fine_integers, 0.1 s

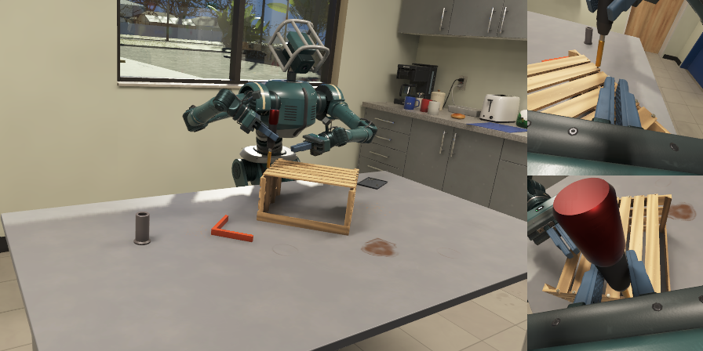R 502 -403 274, 46 72 -51, 85 -53 1, 29. L 470 -282 214, -3 -98 -18, -100 3 0, 4. Base. Camera 1801 -1319 589, -79 54 -28, 54 84 8
50166,-40312,27390,-20844,-11683,-11899,2901,46951,-28183,21430,13131,-13591,10959,431,0,0,0

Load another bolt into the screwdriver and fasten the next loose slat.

50174,-40314,27140,-20844,-11676,-11894,7,46930,-28170,21448,13128,-13592,10963,716,-5,-7,0
